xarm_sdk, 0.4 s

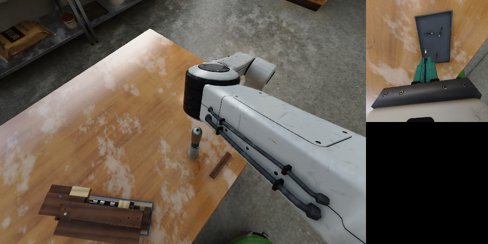R 770 -233 76, 1 -1 -100, -57 -82 0, 6. Base. Head -24 62. Camera 501 169 717, 43 -19 -88, -41 -91 0
arm.set_servo_cartesian([769.9, -232.5, 75.6, -180.0, -0.6, -34.6])
arm.set_gripper_position(53)
base.move(0.0, 0.0, 0.0)
head.move(-24.0, 62.0)

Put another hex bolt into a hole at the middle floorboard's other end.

arm.set_servo_cartesian([760.9, -212.6, 138.3, -180.1, -0.4, -29.1])
arm.set_gripper_position(0)
base.move(0.0, 0.1, 0.0)
